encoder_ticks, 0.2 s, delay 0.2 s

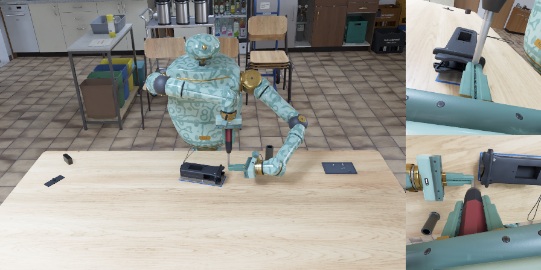R joints 123 -11 -103 77 -93 96 -128, 432 126 215, -3 0 -100, 4 -100 0, 30. L joints 52 50 -64 86 -58 83 -128, 433 137 70, -26 -95 -17, -97 26 0, 1. Torso joints 245. Base. Camera 1936 128 1078, -87 -7 -48, -6 100 -4
3444,1921,880,2920,989,3137,588,30,2637,2617,1315,3030,1389,2989,592,1,245,0,0,2048

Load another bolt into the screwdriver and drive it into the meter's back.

3446,1922,881,2922,989,3137,590,0,2636,2616,1317,3030,1393,2992,589,0,245,0,0,2048
